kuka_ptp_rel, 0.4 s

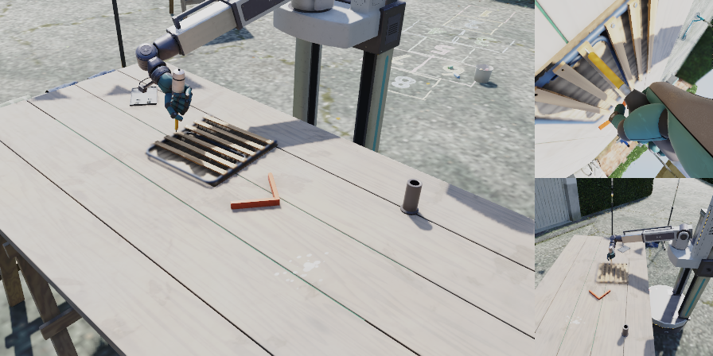R joints 13 73 191 59 -89 151, 724 49 121, 64 71 -29, -75 50 -42, 0, tips 36 65 102, 19 31 74, 6 29 74, -8 26 69, -21 27 69. Torso joints 691. Base. Camera 1573 1208 853, -61 -56 -56, -68 73 1

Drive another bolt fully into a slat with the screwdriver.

PTP_REL {A1 2.56, A2 -1.49, A3 11.7, A4 6.40, A5 -4.25, A6 -1.92}
